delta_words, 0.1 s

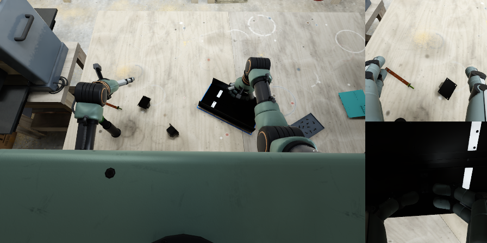R 271 774 430, -2 100 2, -87 -3 50, 20, tips 0 -19 129, 12 18 130, -12 18 130. L -286 631 418, -8 74 67, 98 -5 17, 126, tips 0 75 145, 12 -74 147, -12 -74 147. Base. Camera 830, 0 93 36, 100 0 0

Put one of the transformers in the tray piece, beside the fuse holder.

R up 26 away 1 tipaway 0 open 1t500500500i500500500m500500500 L right 0 B500500500
